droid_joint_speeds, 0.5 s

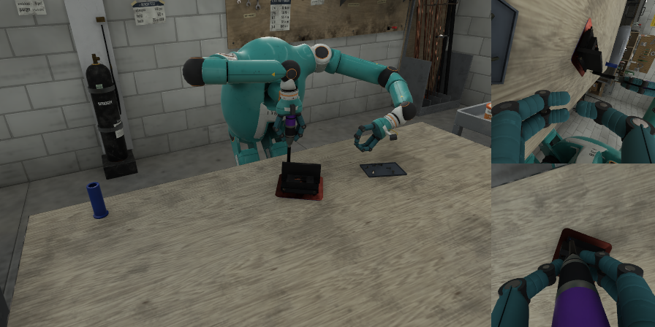R joints 111 66 -76 113 101 -86 -7, 454 -141 173, -1 4 -100, 21 98 3, 21, tips 0 -20 145, 12 16 146, -12 20 145. L joints 67 68 -53 90 -40 62 -78, 493 135 100, -12 -88 -46, 8 -47 88, 7, tips 0 12 130, 12 -12 131, -12 -12 131. Torso joints 413. Base. Camera 1411 -722 664, -81 35 -47, 41 91 -3

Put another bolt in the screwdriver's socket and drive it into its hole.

[-0.04, 0.01, -0.01, 0.01, -0.04, 0.03, -0.01, 0.95, 0.000, 0.000, 0.000, 0.000, 0.000, 0.000, 0.000, 0.000, 0.000, 0.64, -0.01, -0.51, -0.29, -0.46, 0.35, 1.36, 0.94, 0.000, 0.000, 0.000, 0.000, 0.000, 0.000, 0.000, 0.000, 0.000, -0.001, 0.000, 0.000, 0.000]
